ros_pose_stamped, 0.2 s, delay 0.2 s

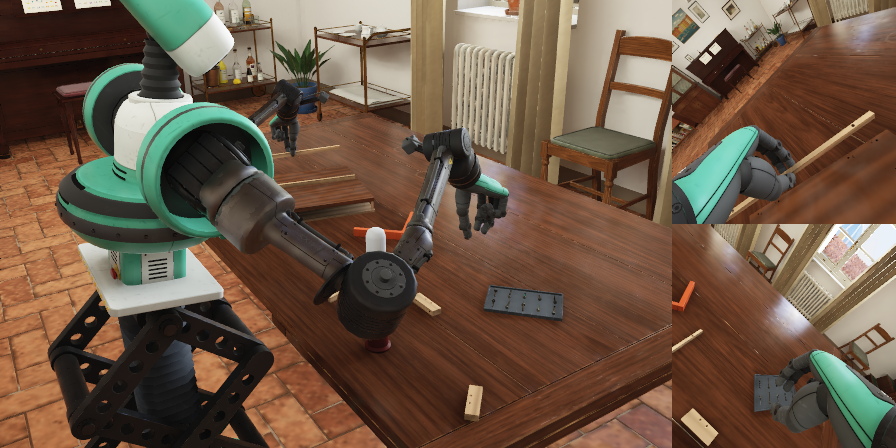R 539 -240 175, 1 1 -100, 98 18 1, 23, tips 15 28 124, 24 66 126, 6 65 125, -10 40 66, -21 39 60. L 566 593 109, 0 0 -100, -27 -96 0, 3, tips 16 -36 125, 24 -55 126, 6 -54 126, -10 -41 60, -21 -40 55. Base. Camera -231 -1089 706, 44 80 -41, 86 -50 -4
right_pose: {position: {x: 0.5395, y: -0.2399, z: 0.1755}, orientation: {x: -0.641, y: -0.768, z: -0.009, w: 0.001}}
right_gripper: {position: 0.0228}
right_thumb: {thumb_x: 0.0151, thumb_y: 0.0280, thumb_z: 0.1244}
right_index: {index_x: 0.0239, index_y: 0.0660, index_z: 0.1257}
right_middle: {middle_x: 0.0065, middle_y: 0.0655, middle_z: 0.1253}
right_ring: {ring_x: -0.0100, ring_y: 0.0401, ring_z: 0.0659}
right_little: {little_x: -0.0214, little_y: 0.0390, little_z: 0.0596}
left_pose: {position: {x: 0.5659, y: 0.5929, z: 0.1085}, orientation: {x: 0.991, y: -0.134, z: 0.001, w: 0.001}}
left_gripper: {position: 0.0031}
left_thumb: {thumb_x: 0.0156, thumb_y: -0.0364, thumb_z: 0.1247}
left_index: {index_x: 0.0243, index_y: -0.0547, index_z: 0.1256}
left_middle: {middle_x: 0.0063, middle_y: -0.0544, middle_z: 0.1259}
left_ring: {ring_x: -0.0096, ring_y: -0.0411, ring_z: 0.0604}
left_little: {little_x: -0.0211, little_y: -0.0403, little_z: 0.0548}
base: {forward: 0.0000, left: 0.0000, turn_left: 0.000}

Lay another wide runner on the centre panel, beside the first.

right_pose: {position: {x: 0.5395, y: -0.2388, z: 0.1758}, orientation: {x: -0.641, y: -0.768, z: -0.008, w: 0.000}}
right_gripper: {position: 0.0227}
right_thumb: {thumb_x: 0.0149, thumb_y: 0.0281, thumb_z: 0.1244}
right_index: {index_x: 0.0239, index_y: 0.0663, index_z: 0.1257}
right_middle: {middle_x: 0.0065, middle_y: 0.0656, middle_z: 0.1259}
right_ring: {ring_x: -0.0101, ring_y: 0.0400, ring_z: 0.0655}
right_little: {little_x: -0.0215, little_y: 0.0393, little_z: 0.0591}
left_pose: {position: {x: 0.5658, y: 0.5940, z: 0.1079}, orientation: {x: 0.991, y: -0.134, z: 0.001, w: 0.002}}
left_gripper: {position: 0.0000}
left_thumb: {thumb_x: 0.0164, thumb_y: -0.0425, thumb_z: 0.1231}
left_index: {index_x: 0.0239, index_y: -0.0521, index_z: 0.1247}
left_middle: {middle_x: 0.0065, middle_y: -0.0509, middle_z: 0.1247}
left_ring: {ring_x: -0.0096, ring_y: -0.0412, ring_z: 0.0602}
left_little: {little_x: -0.0204, little_y: -0.0395, little_z: 0.0554}
base: {forward: 0.0000, left: -0.0364, turn_left: -0.001}
